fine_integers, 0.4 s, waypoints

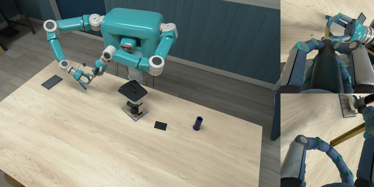R 379 -227 121, 0 82 -57, 98 12 17, 0, tips 0 -5 111, 75 0 122, 0 6 111, -76 0 121. L 374 -149 241, 3 -56 -83, 85 -43 32, 22, tips 0 17 123, 16 0 123, 0 -19 122, -18 0 122. Base. Camera 1212 430 1079, -64 -21 -74, -29 96 -1
37860,-22705,12091,-14890,-18333,-9564,0,0,-459,11126,7550,0,12177,0,586,11140,-7558,0,12136,37430,-14871,24134,22555,12602,-3541,2234,0,1688,12275,1610,0,12283,0,-1887,12207,-1803,0,12200,0,0,0

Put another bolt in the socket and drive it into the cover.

37906,-22618,12110,-14890,-18341,-9573,105,0,-735,11146,7558,0,12171,0,831,11151,-7541,0,12142,37419,-14918,24118,22556,12604,-3559,758,0,-326,11071,-1394,-900,10186,-100,1410,9908,1089,-900,10305,20,-1,0
